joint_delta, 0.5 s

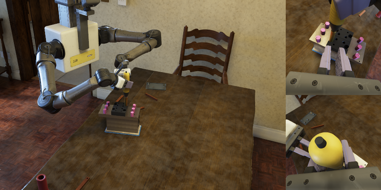R joints 60 34 -41 97 -81 68 -32, 578 -98 290, 15 87 -47, 98 -17 0, 35. L joints 96 25 -103 121 27 -55 -97, 507 -53 230, 67 -56 -49, -64 -77 0, 15. Torso joints 492. Base. Camera 1512 -1136 1046, -54 67 -51, 77 64 4

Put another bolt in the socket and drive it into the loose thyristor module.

R493501498503495495495484 L500500500501501499500500
